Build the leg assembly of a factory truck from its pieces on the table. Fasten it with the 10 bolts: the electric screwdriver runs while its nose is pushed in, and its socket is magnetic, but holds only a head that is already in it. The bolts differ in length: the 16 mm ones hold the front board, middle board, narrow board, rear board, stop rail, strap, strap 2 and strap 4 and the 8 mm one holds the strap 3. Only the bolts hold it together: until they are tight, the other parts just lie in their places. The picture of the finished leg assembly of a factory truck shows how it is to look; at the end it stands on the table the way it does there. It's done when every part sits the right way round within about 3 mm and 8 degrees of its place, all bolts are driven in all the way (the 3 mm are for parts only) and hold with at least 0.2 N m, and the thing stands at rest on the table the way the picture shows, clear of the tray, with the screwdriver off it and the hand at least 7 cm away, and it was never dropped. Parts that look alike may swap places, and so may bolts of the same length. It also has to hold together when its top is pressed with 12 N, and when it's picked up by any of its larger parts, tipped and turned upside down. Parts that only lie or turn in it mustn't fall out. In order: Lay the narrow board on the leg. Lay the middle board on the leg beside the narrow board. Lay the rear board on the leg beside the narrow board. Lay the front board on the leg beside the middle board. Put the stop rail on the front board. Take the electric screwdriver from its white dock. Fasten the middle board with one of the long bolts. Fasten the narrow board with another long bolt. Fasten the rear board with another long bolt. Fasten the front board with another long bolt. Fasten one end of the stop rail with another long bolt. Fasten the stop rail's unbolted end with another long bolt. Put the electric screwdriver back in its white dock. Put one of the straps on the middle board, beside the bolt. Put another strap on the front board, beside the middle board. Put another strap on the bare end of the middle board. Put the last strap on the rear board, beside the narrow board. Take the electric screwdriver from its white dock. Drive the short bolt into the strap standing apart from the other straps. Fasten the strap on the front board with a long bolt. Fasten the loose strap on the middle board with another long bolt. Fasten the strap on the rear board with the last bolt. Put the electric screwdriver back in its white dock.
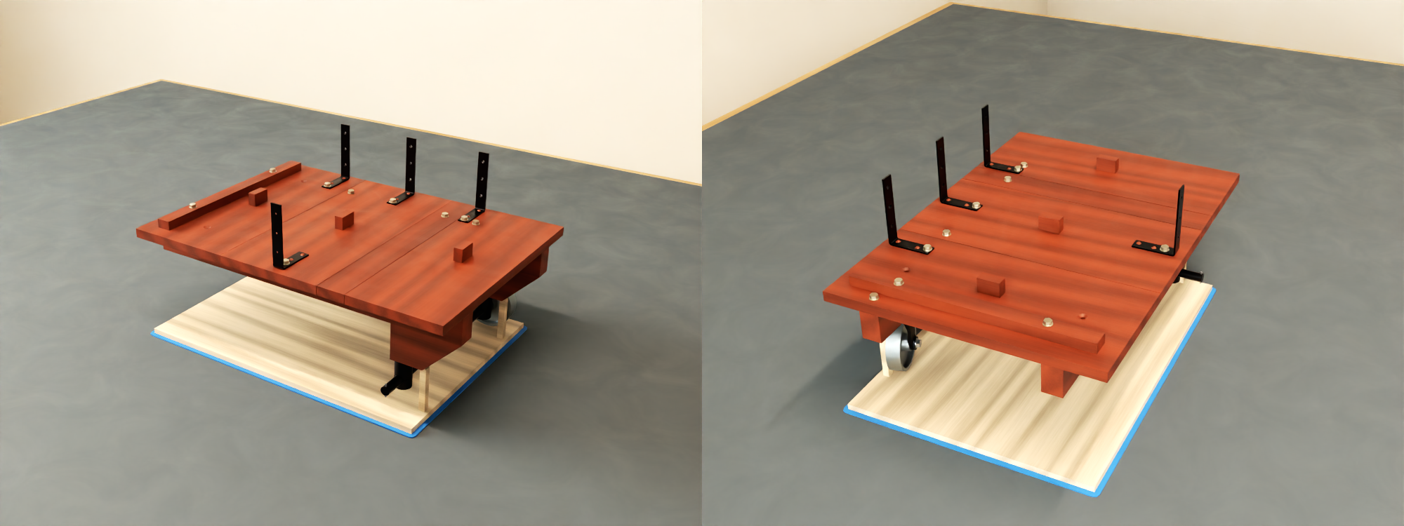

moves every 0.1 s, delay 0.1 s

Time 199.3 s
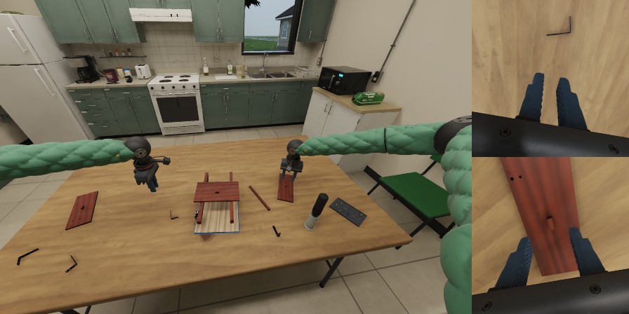C537 R571669421500600500404500528033e645552338 L405637376500600501503501400017e318549289

R500522498500500500494
R499520498
R499515499e489509510
R500511499 Le503502506
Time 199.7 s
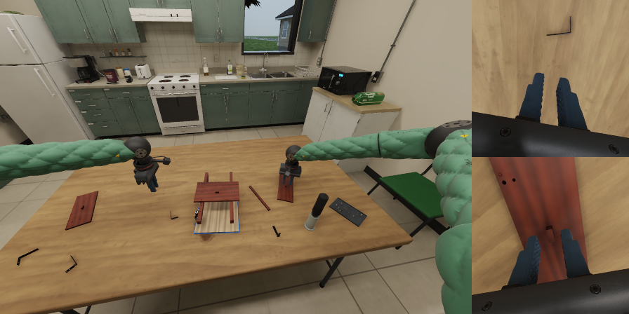C537 R571678420500600500404500528026e643556340 L405637376500600501503501400017e318549289

R500505499e492507507
Le504497507
R500502497500500500503e495509504
hold
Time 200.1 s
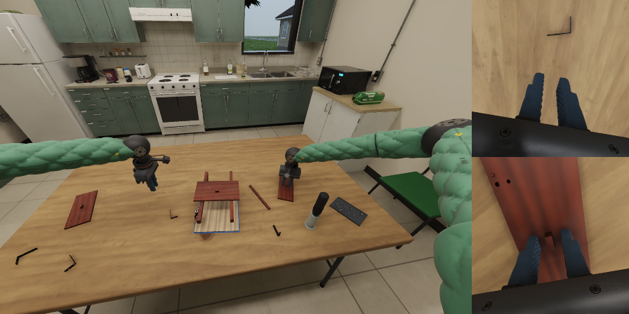C537 R571680420500600500404500528026e643555340 L405637376500600500503500400017e318548289

hold
R500497500500500500495
R500498499500500500471
R500498499
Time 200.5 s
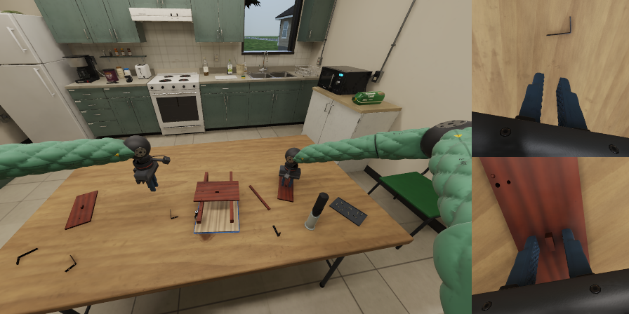C537 R571680421500600500404500528021e643556340 L405636376500600501503501400017e318548289

hold
hold
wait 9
R500494499
R500488499
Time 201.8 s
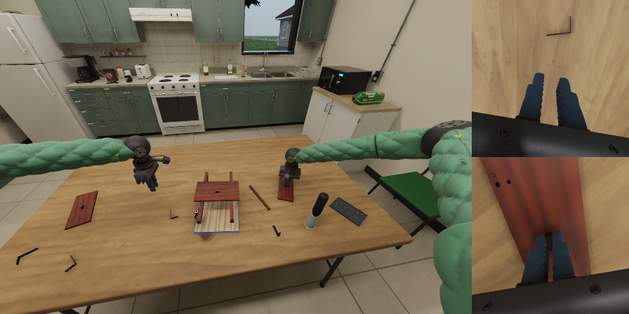C537 R571680421500600500404500528007e643556340 L405636376500600501503501400017e318548289

R498479499500502500500
R496471498500505500500
R487465498500509500500
R475461498500513500500e488486510
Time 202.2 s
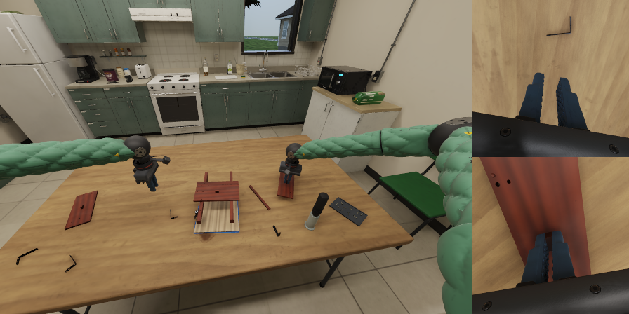C537 R569669420499600500406499535007e645552338 L405636376500600501503501400017e318548289

R463462498500516500500
R455465497500518500500
R452472496500518500500e471490522
R450475497500517500500
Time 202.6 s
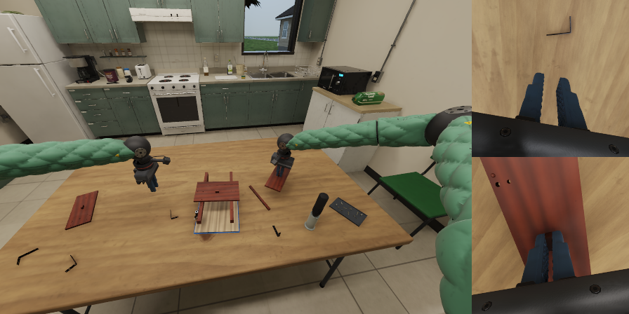C537 R552656420499600500417499556007e638545344 L405636376500600501503501400017e318548289

R449476497500517500500
R448478497500517500500
R448480496500517500500e461493525
R448481495500517500500
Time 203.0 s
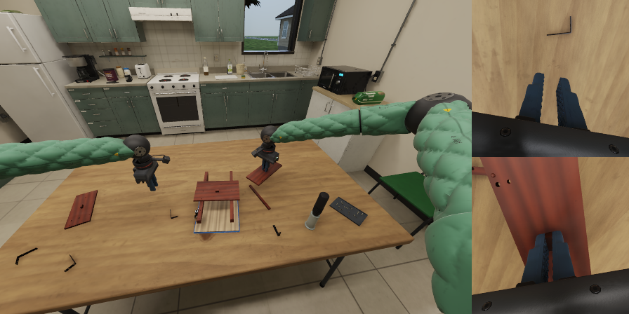C537 R531647419500600500434500575007e626540352 L405636376500600500503500400017e318548289

R446481496500517501500
R447484496500517501500e456497522
R446484498500517500500
R446486498500517500500
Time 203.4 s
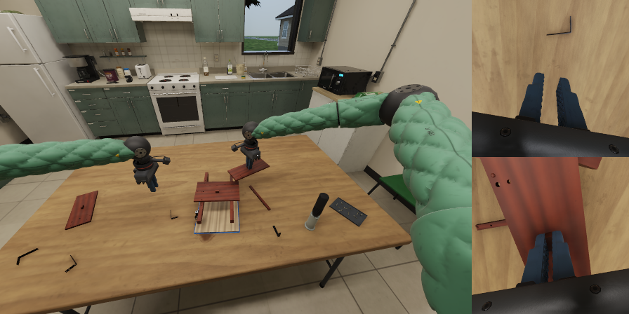C537 R509641418500600500455500589007e611536360 L405637376500600500503500400017e319548289

R446489497500517500500
R446492496500517500500e449501518
R447498496500517500500
R448505496501518501500
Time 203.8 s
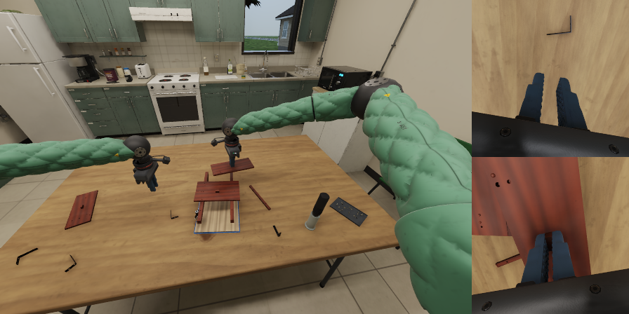C537 R486638417500600500478500598007e592535366 L405636376500600501503501400017e319548289

R458516496501516501500
R474527497501513500500e464520510
R488529498500508500500
R497522499
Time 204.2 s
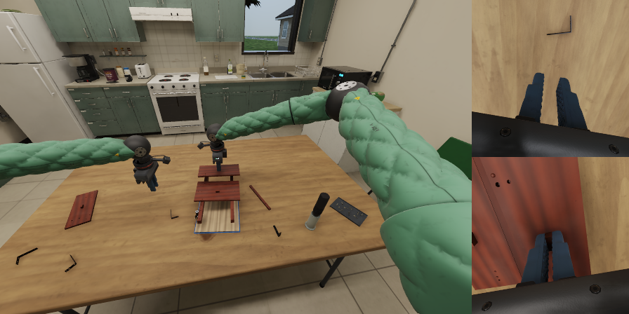C537 R473648416501600500497500600007e580540370 L406636376500600501503501400017e320548289

R501512499500501501500
hold
hold
hold
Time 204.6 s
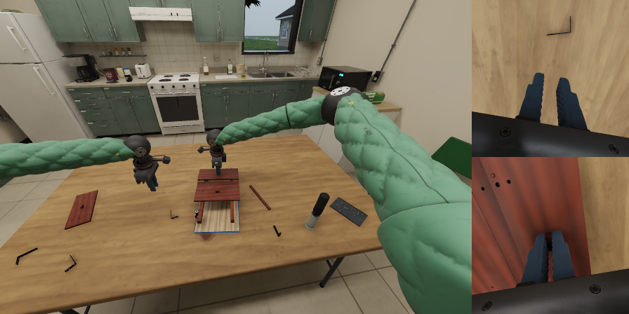C537 R473652416500600500498500600007e579542370 L405636375500600501503501400017e319548289

hold
hold
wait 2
R501498499
hold
